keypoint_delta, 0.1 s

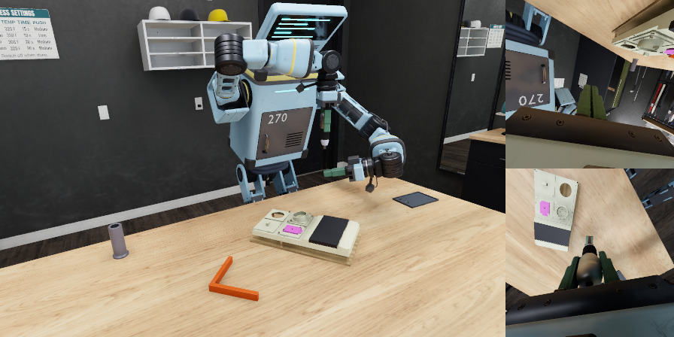R 238 194 1011, 1 100 0, 2 0 100, 34. L 249 360 1007, -93 20 30, -31 0 -95, 2. Base. Camera 1294, -2 31 95, 100 5 0

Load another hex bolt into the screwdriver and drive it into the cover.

R501500501506500535493500464 L500500501502500505499500497 B500500500
